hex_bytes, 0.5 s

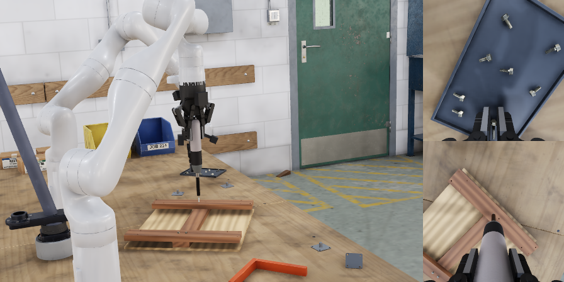R -66 334 1703, -1 100 1, 83 0 56, 32. L -99 555 2166, -3 100 0, 6 0 -100, 6. Camera 584, -1 21 98, 100 5 0

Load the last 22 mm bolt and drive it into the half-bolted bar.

7FF803808800800800BCD8177EB7EC80D7FE94FEB4
